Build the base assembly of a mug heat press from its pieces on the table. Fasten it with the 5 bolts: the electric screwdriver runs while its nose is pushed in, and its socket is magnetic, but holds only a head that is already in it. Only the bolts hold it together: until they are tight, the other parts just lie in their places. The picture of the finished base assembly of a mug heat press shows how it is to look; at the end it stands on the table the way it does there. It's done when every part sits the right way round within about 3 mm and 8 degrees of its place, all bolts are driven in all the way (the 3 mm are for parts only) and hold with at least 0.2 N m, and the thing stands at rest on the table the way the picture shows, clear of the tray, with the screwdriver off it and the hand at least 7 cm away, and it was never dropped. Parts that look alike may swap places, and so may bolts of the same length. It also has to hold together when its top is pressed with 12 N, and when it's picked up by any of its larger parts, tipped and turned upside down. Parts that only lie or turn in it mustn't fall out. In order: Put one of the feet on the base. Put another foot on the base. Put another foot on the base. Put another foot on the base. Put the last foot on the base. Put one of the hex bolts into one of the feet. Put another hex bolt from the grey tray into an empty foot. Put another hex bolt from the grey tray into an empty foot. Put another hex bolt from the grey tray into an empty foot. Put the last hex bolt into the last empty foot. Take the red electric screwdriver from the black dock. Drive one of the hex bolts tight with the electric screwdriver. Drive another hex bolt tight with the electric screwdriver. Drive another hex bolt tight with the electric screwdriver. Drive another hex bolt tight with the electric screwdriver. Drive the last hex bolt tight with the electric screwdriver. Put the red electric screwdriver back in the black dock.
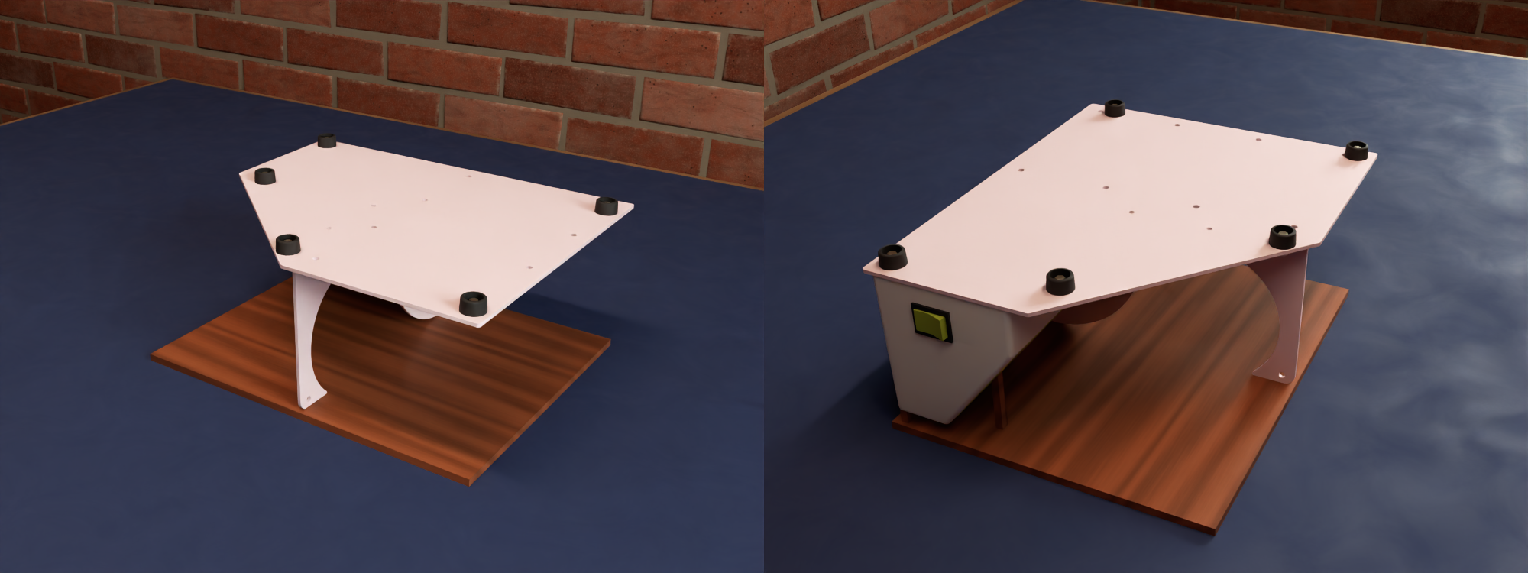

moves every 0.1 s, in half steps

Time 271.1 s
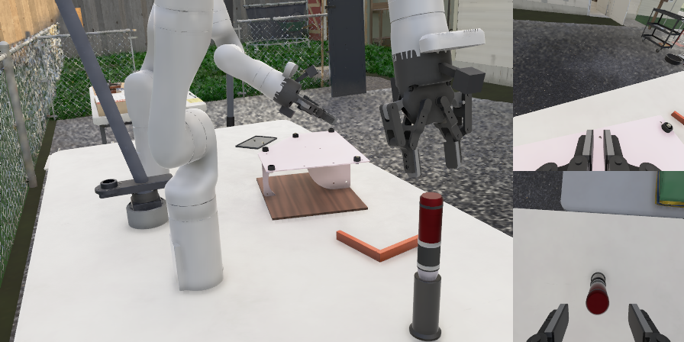C519 R558558416508597476407499463060e481452455 L545578580581553475484479404010e460461615

L493502588490472524500
L492504590491470522500
L491508589493470523500
L486508589493472523500
L485508593491472522500
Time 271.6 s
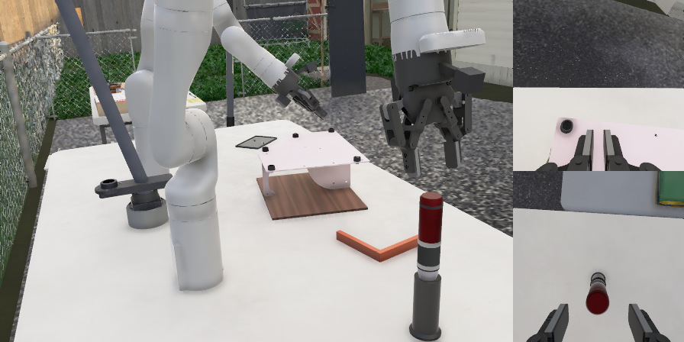C519 R558558416508597476407499463060e481452455 L543580604573568491515471406010e449456623

L484510590490470520500
L480512589490470520500
L478510588490470520500
L475510589490470520500
L474514587490470520500
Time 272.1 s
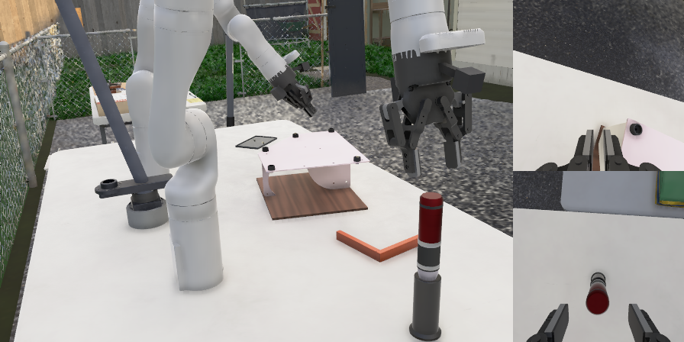C519 R558558416508597476407499463060e481452455 L537583627561580502546467417010e444454629

L478510588491468518500
L477512585491470518500
L474514582491470518500
L469518583491468518500
L465518578491468518500
